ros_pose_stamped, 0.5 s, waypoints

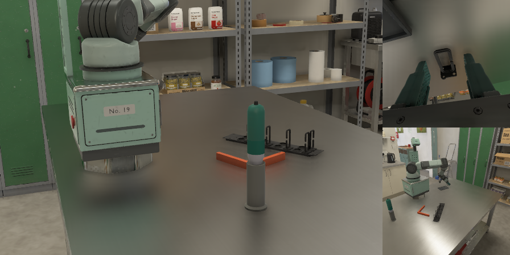R 56 551 21, 18 58 -79, -95 33 2, 50. Camera -203 -1332 449, 29 92 -26, 95 -31 -3
pose: {position: {x: 0.0556, y: 0.5506, z: 0.0207}, orientation: {x: -0.547, y: 0.773, z: 0.194, w: 0.255}}
gripper: {position: 0.0505}

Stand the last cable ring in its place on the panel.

pose: {position: {x: 0.0557, y: 0.5509, z: 0.0211}, orientation: {x: -0.547, y: 0.772, z: 0.196, w: 0.258}}
gripper: {position: 0.0000}
